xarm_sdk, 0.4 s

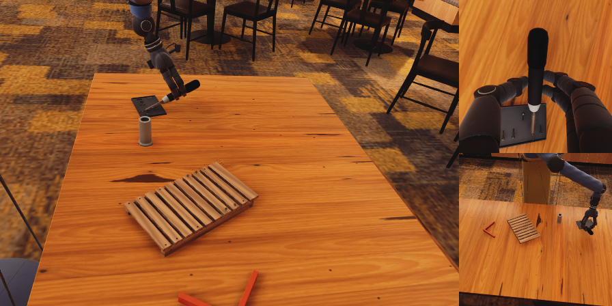R 791 190 66, 38 -24 -89, -13 -97 21, 23, tips 0 -23 176, 15 22 178, -15 22 177. Base. Camera 275 -962 708, 46 67 -58, 86 -50 10
arm.set_servo_cartesian([790.8, 190.2, 65.6, 166.9, -23.4, -2.2])
arm.set_gripper_position(127)
arm.move_thumb(0.0, -23.1, 176.2)
arm.move_index(15.2, 22.0, 178.0)
arm.move_middle(-15.2, 22.3, 177.4)
base.move(0.0, 0.0, 0.0)

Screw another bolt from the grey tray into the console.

arm.set_servo_cartesian([811.4, 187.5, 73.2, 173.0, -23.7, -2.4])
arm.set_gripper_position(46)
arm.move_thumb(0.0, -1.3, 167.0)
arm.move_index(15.2, 3.0, 170.9)
arm.move_middle(-15.2, 7.0, 172.2)
